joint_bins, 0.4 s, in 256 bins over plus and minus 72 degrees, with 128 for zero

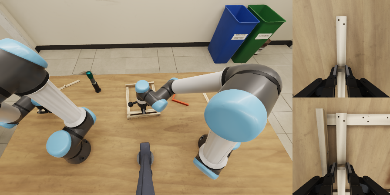R joints 43 16 122 139 90 128, 316 5 40, 0 0 -100, 100 9 0, 25. L joints -63 4 139 143 90 19, 346 681 33, 0 -1 -100, -99 15 0, 17. Camera -91 -2 850, 53 -2 -85, -3 -100 0

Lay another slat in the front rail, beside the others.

128 125 127 123 128 128 75 128 123 127 122 128 128 0
